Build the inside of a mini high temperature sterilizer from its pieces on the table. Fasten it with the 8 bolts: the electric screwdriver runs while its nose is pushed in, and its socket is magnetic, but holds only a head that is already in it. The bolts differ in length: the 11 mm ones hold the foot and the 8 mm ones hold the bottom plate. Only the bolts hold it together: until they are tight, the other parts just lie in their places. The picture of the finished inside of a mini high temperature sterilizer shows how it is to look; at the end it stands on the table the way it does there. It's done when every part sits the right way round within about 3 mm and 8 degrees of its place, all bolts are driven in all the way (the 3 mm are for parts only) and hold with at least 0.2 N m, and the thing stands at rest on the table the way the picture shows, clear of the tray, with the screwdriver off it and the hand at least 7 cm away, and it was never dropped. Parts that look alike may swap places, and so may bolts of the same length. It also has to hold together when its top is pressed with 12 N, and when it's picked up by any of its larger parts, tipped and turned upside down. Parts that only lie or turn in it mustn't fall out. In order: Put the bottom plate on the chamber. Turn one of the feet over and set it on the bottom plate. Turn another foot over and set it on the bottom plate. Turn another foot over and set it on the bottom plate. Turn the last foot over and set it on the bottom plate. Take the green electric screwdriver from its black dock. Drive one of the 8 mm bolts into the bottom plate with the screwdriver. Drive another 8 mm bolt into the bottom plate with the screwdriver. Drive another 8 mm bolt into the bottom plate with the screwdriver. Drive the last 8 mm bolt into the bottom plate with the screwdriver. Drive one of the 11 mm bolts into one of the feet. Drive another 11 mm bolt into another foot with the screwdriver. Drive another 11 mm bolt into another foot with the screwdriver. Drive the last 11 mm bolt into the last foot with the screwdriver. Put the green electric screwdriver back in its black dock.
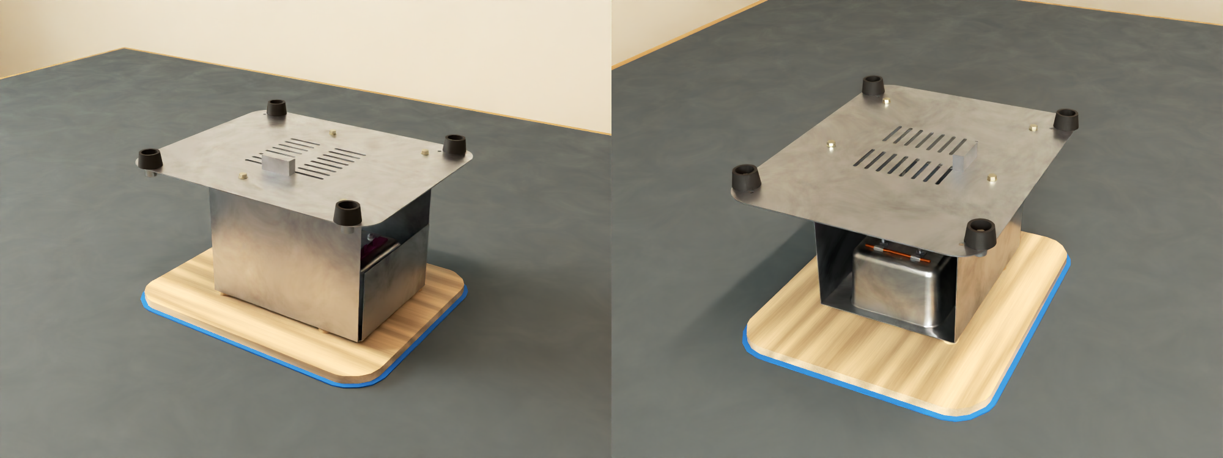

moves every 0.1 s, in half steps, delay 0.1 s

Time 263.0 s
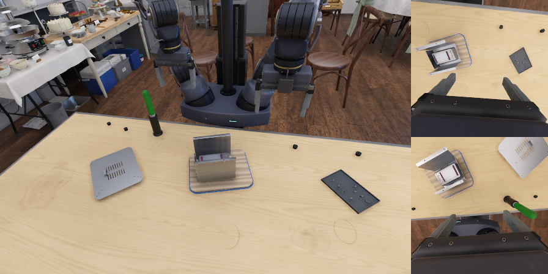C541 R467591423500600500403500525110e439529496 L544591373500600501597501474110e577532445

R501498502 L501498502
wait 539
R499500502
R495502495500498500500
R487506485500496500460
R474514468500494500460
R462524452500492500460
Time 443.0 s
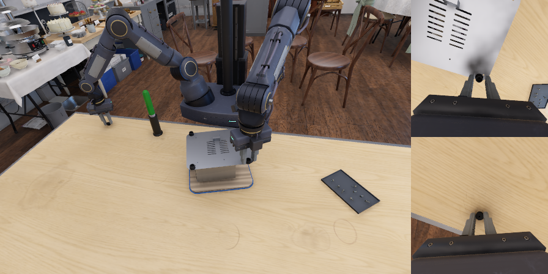C541 R357663471500600500404500473018e411548479 L524632365500600500595500531026e559540428

R502488501 L502488501
R510476499499502498500 L500476506502496506500
R523464492498502494500e519482503 L494464514504490513500
R541454482497504488500 L488456524509482526500
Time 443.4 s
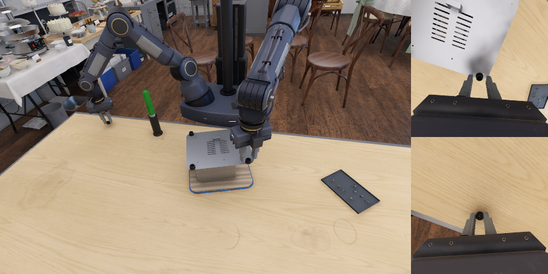C541 R359659470502600500403502474018e413546480 L523627366496600501594504534030e561539430

R558446476495506481500 L479454535515476539500
R567442471496508476500 L472456543521470546500
R574436467495508474500 L468454548525466551500
R575430465495508474500 L464454551530464556500
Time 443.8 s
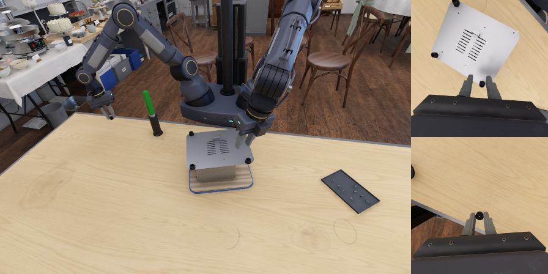C541 R373646464519598495404517480018e420539484 L517617375460591511577527557030e571536435

R568420469496508476500 L467452553534466555500
R560412471497506480500 L466452551538468554500
R557406472497506482500 L466450551542470553500
R553402473497506482500 L468450548544474552500
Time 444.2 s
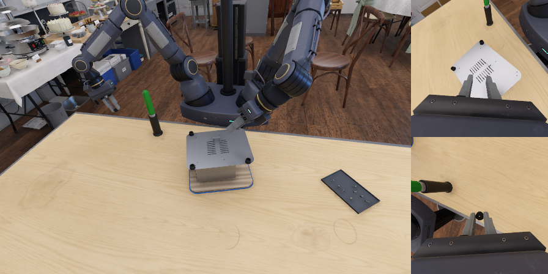C541 R384630458530595492406528483018e427534492 L510608384430569519553533578030e579535440

R551400473497506482500 L472448549545478552500
R548402472497504482500 L473448551550482553500
R546406471497504480500 L475448551551486550500
R545414467496506478500 L474450547548490547500
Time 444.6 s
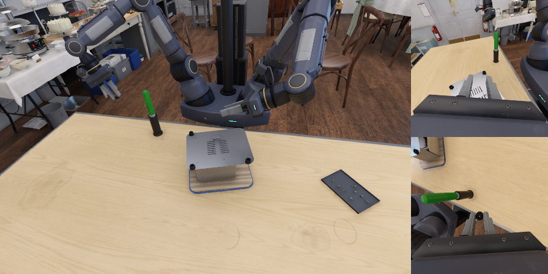C541 R394610452541591489409540486018e431531499 L505598394408531525531518593030e584536440

R552426465498506478500 L472454543543492542500
R566444461497506474500 L468462536534496532500
R577464456498508471500 L464476529522498521500
R587480453498508469500 L466488520511500511500
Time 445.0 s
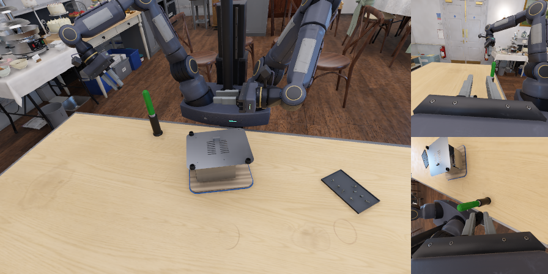C541 R407598444556582486417555490018e433531500 L498590401403503525525501597030e584537438

R593490455497508468500 L474494511
R600492456497508466500 L486496508501500502500
R598494456499508467500
R598494456499508467500 L501500502
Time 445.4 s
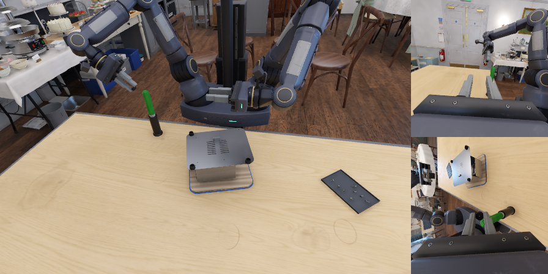C541 R426596434572567482431572493018e433530500 L494589403403500525525500597030e583537438

R597496454499508467500
R598496456499506467500
R596498459499506467500
R595504461499506467500
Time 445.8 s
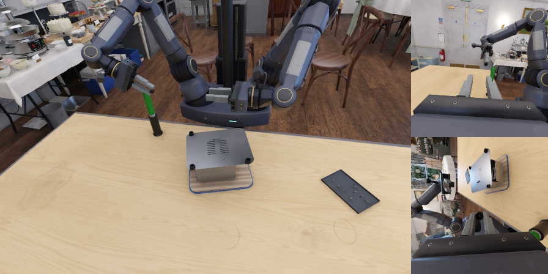C541 R446596425585548478450586496018e433531497 L494590403403500525525500597030e583537437

R595510459501506466500e502504454
R591510460501504466500
R590502458502504468500
R586490459502504468500
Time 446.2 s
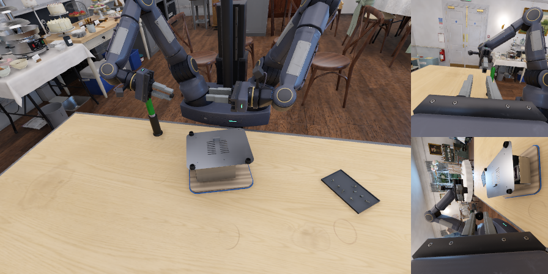C541 R465597416593528476471596498018e433532487 L494590403403500525525500597030e583537437

R588476459502504468500
R579468464500504471500
R572468468501502473500
R558474471500502477500
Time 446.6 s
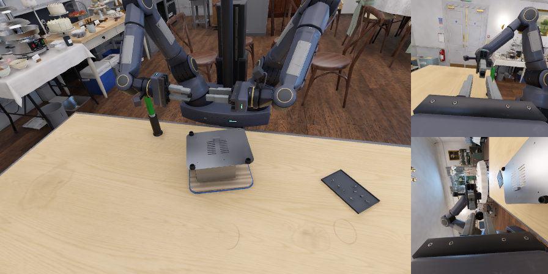C541 R482592408596508475492600500018e434533479 L494590403403500525525500597030e583537437

R540484479500500484500
R520492490500500492500
R508496498
hold
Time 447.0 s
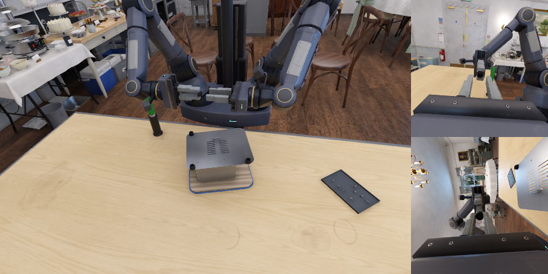C541 R488590405597500475500600500018e435534476 L494590403403500525525500597030e583537437

R501498502
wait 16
L497498503
L490498507
L484500509
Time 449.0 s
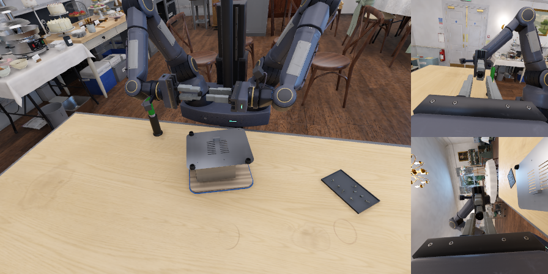C541 R488590405597500475500600500018e435534476 L493590403403500525525500597030e583537437

L480500510
L479500508
L485500506
L491500505
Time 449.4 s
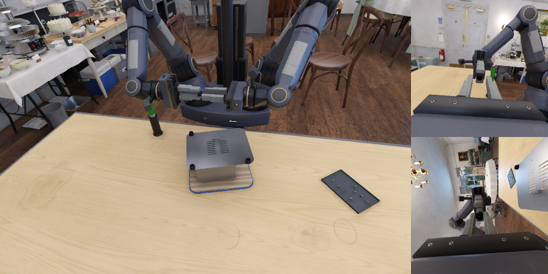C541 R488590405597500475500600500018e435534476 L490590404403500525525500597030e582538436

L493498504
L495498504
hold
hold
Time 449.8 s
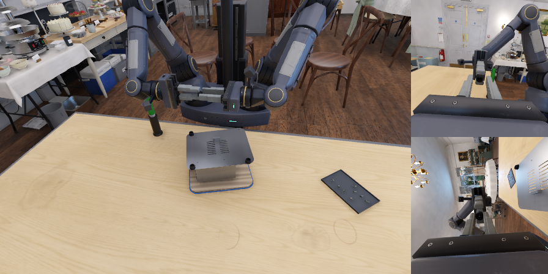C541 R488590405597500475500600500018e435534476 L488590405403500525525500597030e581538436

L501498502500500500483
hold
hold
hold
hold
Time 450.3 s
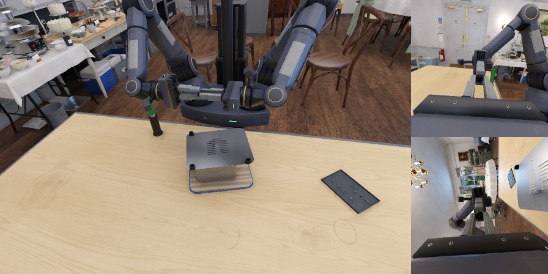C541 R488590405597500474500600500018e435534476 L488590405403500525525499597016e581538436

hold
L501498502500500500495
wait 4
R501500504500500500515
R501500504500500500512
hold
R501498502
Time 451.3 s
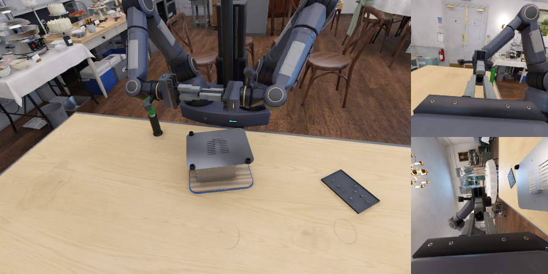C541 R488590405597500474500600500031e435534476 L488590405403500525525499597016e581538436

hold
hold
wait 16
R493500504 L506500500
R485500504 L514500498498500501500
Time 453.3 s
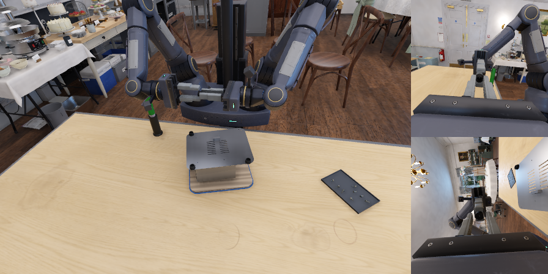C541 R487590405597500475500600500030e434534476 L489590405403500525525499597016e582538436

R469500507502500508500 L524502496491500498500
R457500508504500515500 L530508496482500495500
R448504508506500529500 L529514498468502490500
R443510505509500541500 L525520501455506488500
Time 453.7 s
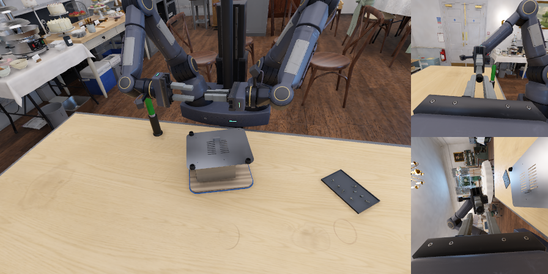C541 R479590406596512475489599503030e434533480 L494592404403507525526511596016e583537439

R438512503514500550500 L519522503446508486500
R432512500515500556500 L518524503440510485500
R426512496515500560500 L516524504439514484500
R425512490514500558500 L517526502441516481500
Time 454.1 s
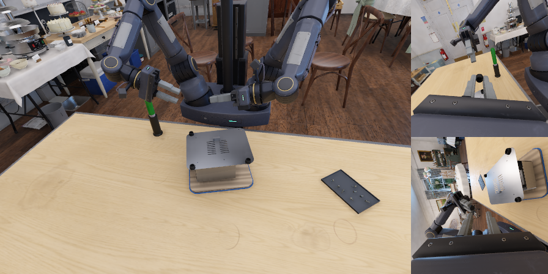C541 R465593406584549478453587513030e435531487 L498596404407527525535544583016e584534444

R419514483517500560500 L517528495439520482500
R417514479517500560500e520500474 L516526489441522483500
R417512479515500560500 L514526484443526482500
R423510486514500558500 L516524481445526482500
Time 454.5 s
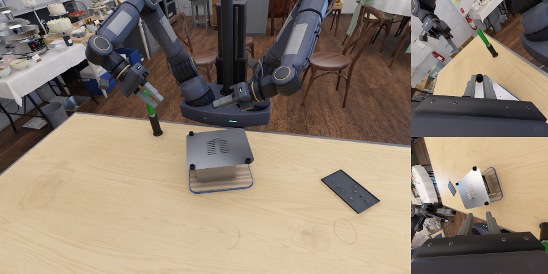C541 R448596402556581485422558521030e439531484 L501602402416548523553568551016e584533447

R425508498517500560500 L514524484447530480500
R430506509517500560500 L515524486449534479500
R439504521515498556500 L516526491451536480500
R450502528513498548500 L516526500453538480500
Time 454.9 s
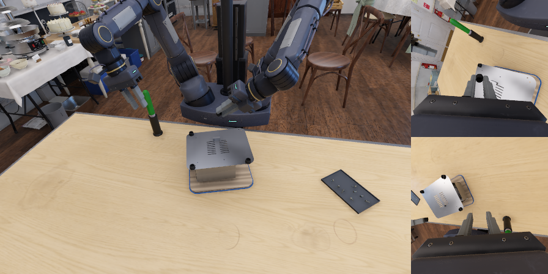C541 R432597403514599496404515525030e443530481 L504608398431569519571570505016e582533447

R466500526510500535500 L519524509455540479500
R479500520504500524500 L518524514457542479500
R491500511503500512500 L521524515461544478500
L521522515463546477500
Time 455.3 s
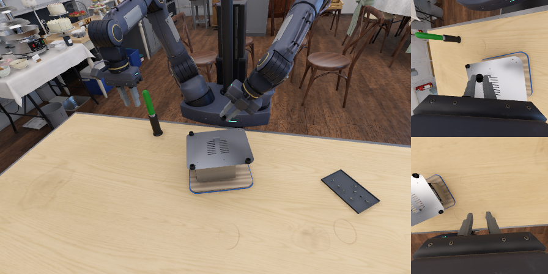C541 R428597407500600499403500526030e444529483 L508613400446583515576556467016e582532449

L521522515464548477500
L523522516468550476500
L523522516470552475500
L525520514472552474500
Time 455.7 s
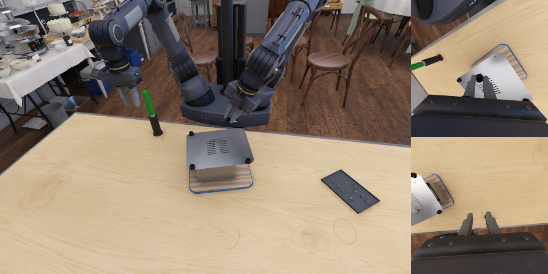C541 R428597407500600500403500526030e445529483 L512618403465593510565532431016e581531450

L523520516476554473500
L523520516479554470500
L523522514482552472500
L524522512484550473500
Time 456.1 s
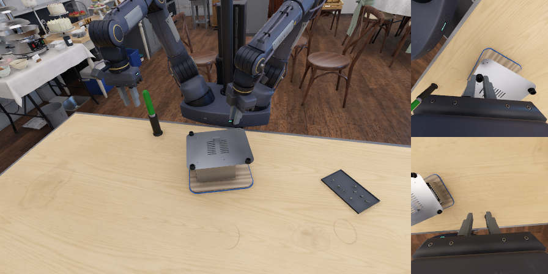C541 R428597406500600500403500526030e445529483 L517622406487599504537509408016e579531450

L520522511490540480500
L515520508494528485500
L508516506497516490500
L505510503
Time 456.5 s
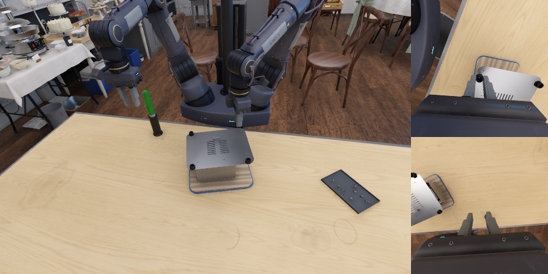C541 R428597406500600500403500526030e445529483 L520627408499600501516501401016e576531448

L502504501
L502502501
hold
hold
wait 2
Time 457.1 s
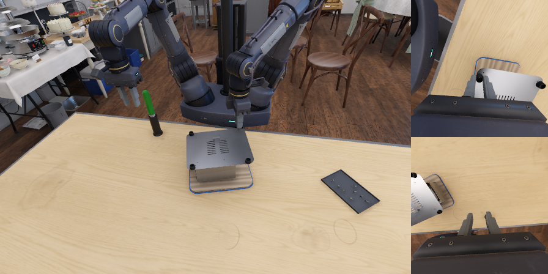C541 R428597406500600500403500526030e445529483 L520628407500600501516501401016e576531448

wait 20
L501502502
L501506502
L502508501
L502508501
L501506502
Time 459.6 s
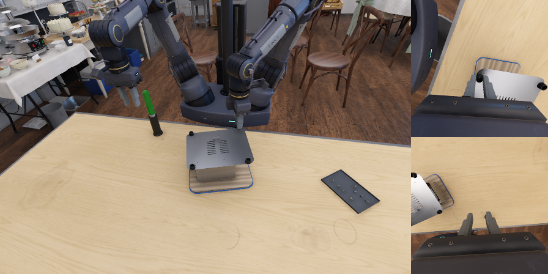C541 R428597406500600500403500526030e445529483 L521629407500600501516501401016e576531447

L501504502
L501502502
hold
hold
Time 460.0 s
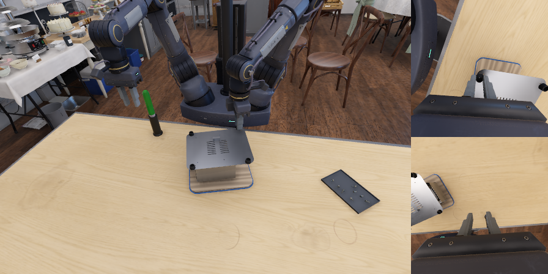C541 R428597406500600500403500526030e445529483 L521630407500600501516501401016e576532446

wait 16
L501502502
L501504502500500500514
L502502501500500500510
hold
hold
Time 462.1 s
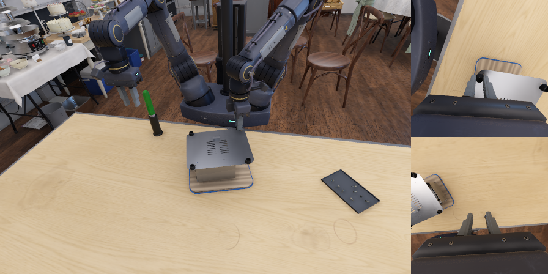C541 R428597406500600500403500526030e445529483 L521631407500600501516501401020e576532446

L501500502
hold
hold
hold
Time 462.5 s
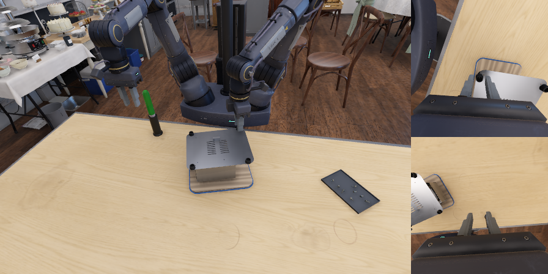C541 R428597406500600500403500526030e445529483 L521631407500600501516501401026e576532446

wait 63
R501496502 L501496502
R501488502e504488499 L501488502e498488501
R501474502e504474499 L501474502e498474499
R501460502e504460499 L501460502e499460498
R501452502e502450499 L501452502e499452498
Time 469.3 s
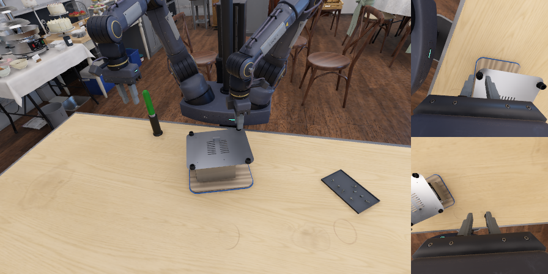C541 R428592407500600500403500526030e445525483 L521626408500600501516501401026e576527447

R501444502e502442499 L501444502e499442498
R501436502e499434498 L501436502e499434496
R501430502e498424499 L501430502e498426494
R501424504e498412499 L500426500e497414490
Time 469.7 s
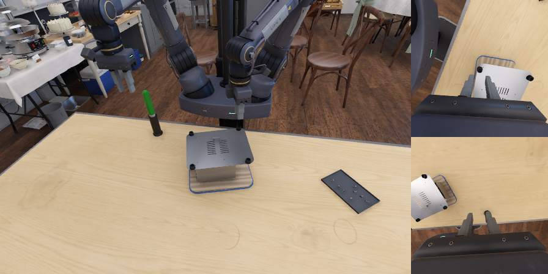C541 R428580407500600500403500526030e446515483 L521613407500600501516501401026e576517448

R501424502e497402497 L501426502e498406486
R501428502e495396495 L502428501e499400480
R501436502e492392494 L503434503e497396476
R501442502e492390494 L501440502e496396470
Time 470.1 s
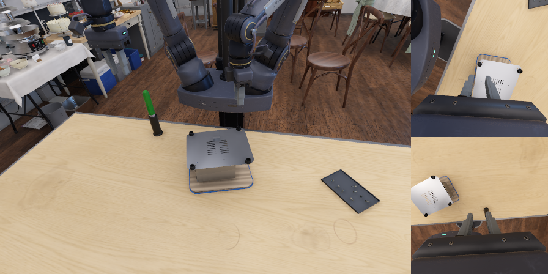C541 R428565407500600499403500526030e446504483 L520598407500600501515501401026e576506450

R501450502e490392494 L501450504e495400468
R502460499e490398494 L503460503e497406466
R500474500e490412494 L503474503e497420466
R501488502e490432494 L502486501e495438468
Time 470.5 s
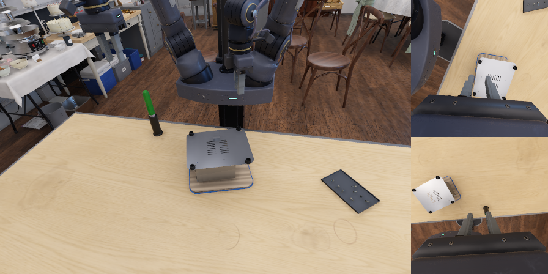C541 R428557407500600500403500526030e446494483 L521590407500600501516501401026e576496449

Re493450496 Le497456474
hold
hold
hold
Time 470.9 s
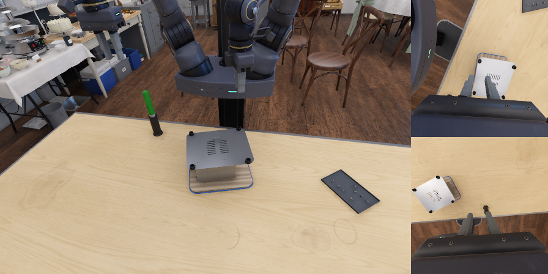C541 R428557407500600500403500526030e445488483 L521590407500600501516501401026e575491446

hold
hold
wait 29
R501498502500498500520
R499504502500496500500 L505502496500496500500
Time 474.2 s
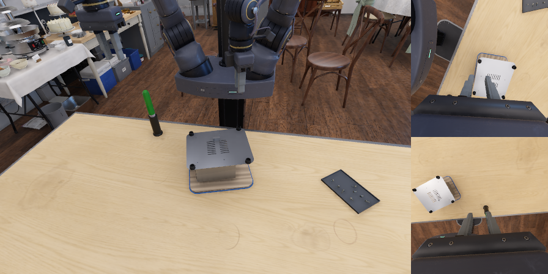C541 R428556407500600500403500526030e445489483 L521590407500600501516501401026e576491447

R495516505500492500500 L511508487500488500483
R491536511500484500500 L522514473498474501500
R483554515500474500500 L531520462498462501500
R480568524498468501500 L545530461500450500500
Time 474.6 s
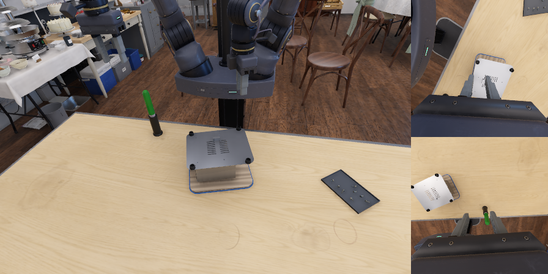C541 R426561408500600500402500517050e444489483 L523592403499600500528500404025e575492445

R479576535498464501500 L560538463500440500500
R485574550500464500500 L571542470500436500500
R495570564500466500500 L575542477498434501500
R503564572500470500500 L573542478500434500500
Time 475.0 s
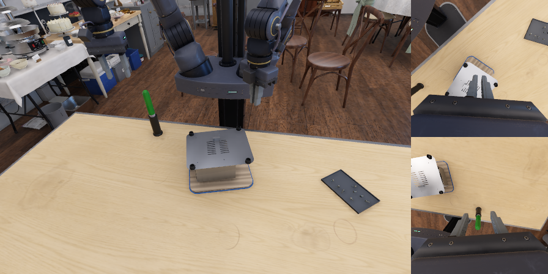C541 R422577416500600500400500492050e441489487 L536600396499600501565501424008e577493442

R509558576498472501500 L572542474500434500500
R512556582501474502500 L570542466499434498500
R514556589501476502500 L568540460498434499500
R516552587500476500500 L567540459498432501500
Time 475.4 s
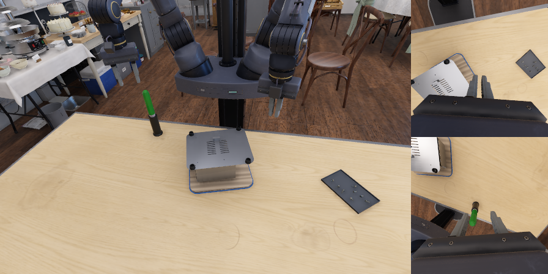C541 R424590432500600500404500472050e438488498 L551609389500600501593501463008e577495437

R515544577500478500500 L568538460500434500500
R512532557500484500500 L569540464500436500500
R511522539500490500500 L569542464499434498500
R508510521 L567542465499432498500
